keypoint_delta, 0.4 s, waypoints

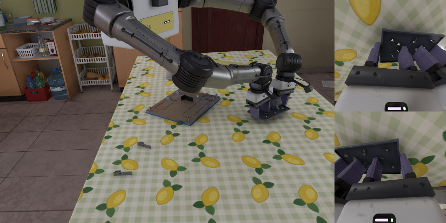R 346 531 965, 15 99 9, -84 17 -51, 46. L 437 527 1019, -14 99 -9, -84 -17 -51, 46. Base. Camera 571, -3 47 88, 100 6 0

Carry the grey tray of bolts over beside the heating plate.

R506494504505496503513500509 L490500494494496499487500492 B499500629
